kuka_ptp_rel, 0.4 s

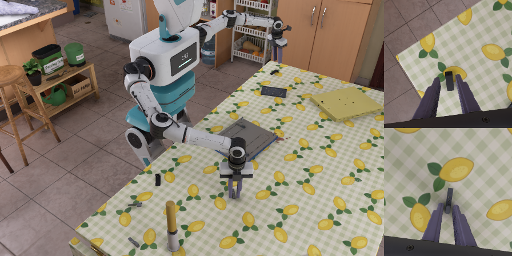R joints 76 32 -87 57 -98 80 81, 591 -281 17, 0 0 -100, 83 56 0, 21. L joints 72 92 -85 52 94 -70 25, 288 805 92, 8 17 -98, 91 -42 0, 34. Torso joints 333. Base. Camera 1045 -1211 1153, -46 65 -61, 82 57 -2

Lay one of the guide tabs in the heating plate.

R: GRIP(0.0)
